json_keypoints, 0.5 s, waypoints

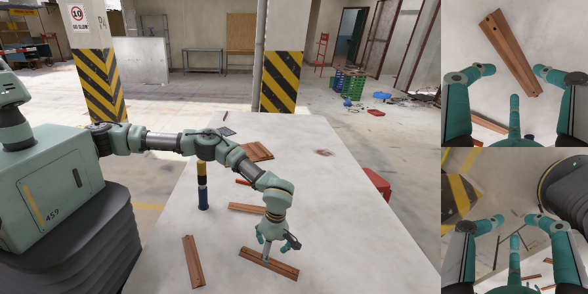R 414 -341 170, 0 0 -100, -45 89 0, 39, tips 0 -28 146, 24 14 147, -24 14 146. L 646 209 49, 0 0 -100, -18 -98 0, 68, tips 0 42 144, 36 -21 144, -36 -21 144. Base. Camera 651 -326 702, -28 84 -47, 95 31 0
{"right": {"points": [414.5, -341.2, 289.6, 427.9, -367.8, 169.6, 400.9, -314.8, 169.6], "thumb": [0.0, -27.9, 146.3], "index": [24.0, 13.8, 146.6], "middle": [-23.8, 14.0, 146.3]}, "left": {"points": [645.8, 208.5, 169.4, 638.0, 165.4, 49.4, 653.5, 251.7, 49.4], "thumb": [0.0, 41.7, 144.1], "index": [36.3, -21.1, 144.2], "middle": [-36.2, -20.8, 144.3]}, "base": [0.0, 0.0, 0.000]}

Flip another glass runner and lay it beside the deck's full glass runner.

{"right": {"points": [414.7, -341.4, 289.5, 428.1, -368.0, 169.5, 401.0, -314.9, 169.5], "thumb": [0.0, -27.3, 146.5], "index": [23.7, 14.0, 146.7], "middle": [-23.9, 13.9, 146.3]}, "left": {"points": [647.4, 206.9, 134.9, 639.0, 165.0, 14.6, 654.9, 250.8, 15.3], "thumb": [0.0, 41.8, 144.1], "index": [36.1, -20.9, 143.5], "middle": [-36.4, -20.7, 143.6]}, "base": [0.0, -0.2, 0.000]}
